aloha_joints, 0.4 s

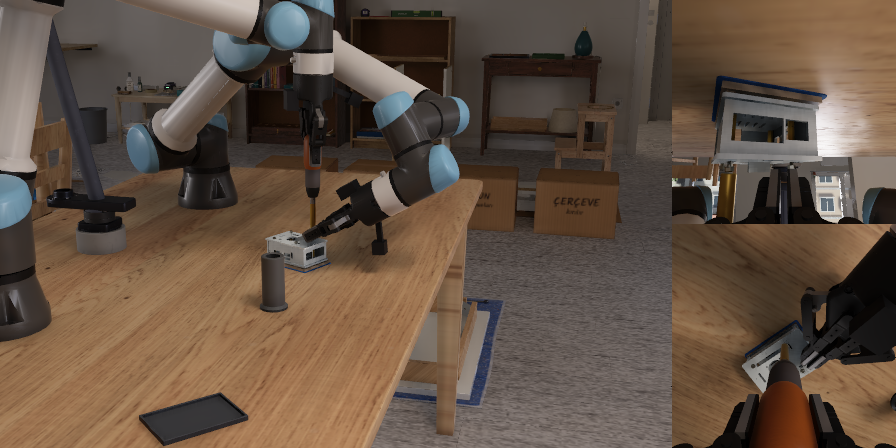R joints 35 14 93 107 90 5, 455 21 221, -2 0 -100, 50 -86 -1, 34. L joints 26 52 59 53 70 12, 472 -18 74, -86 4 -51, -5 -100 0, 4. Camera 910 -1527 524, -25 93 -27, 97 26 0
[0.450, 0.911, 1.031, 0.931, 1.223, 0.213, 0.05, 0.610, 0.240, 1.626, 1.865, 1.565, 0.083, 0.40]

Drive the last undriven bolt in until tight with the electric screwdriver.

[0.450, 0.911, 1.031, 0.931, 1.224, 0.214, 0.08, 0.611, 0.244, 1.625, 1.867, 1.564, 0.084, 0.00]
